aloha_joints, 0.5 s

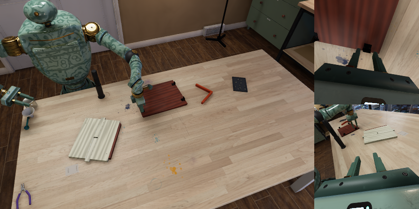R joints 114 86 -118 130 149 -24 116, 455 -201 166, 39 84 -38, 91 -42 0, 38. L joints 75 44 -50 68 103 -123 -32, 612 405 47, 0 6 -100, 100 2 0, 36. Torso joints 211. Base. Camera 1460 238 1030, -64 21 -74, 32 95 -1
[1.304, 0.764, -0.873, 1.186, 1.791, -2.143, -0.556, 0.33, 1.983, 1.498, -2.053, 2.262, 2.594, -0.415, 2.022, 0.34, 0.211, 0.000, 0.000, 0.000]

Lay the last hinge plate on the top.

[1.275, 0.756, -0.871, 1.176, 1.741, -2.095, -0.587, 0.33, 1.983, 1.499, -2.053, 2.262, 2.595, -0.415, 2.020, 0.34, 0.211, 0.000, 0.000, 0.000]
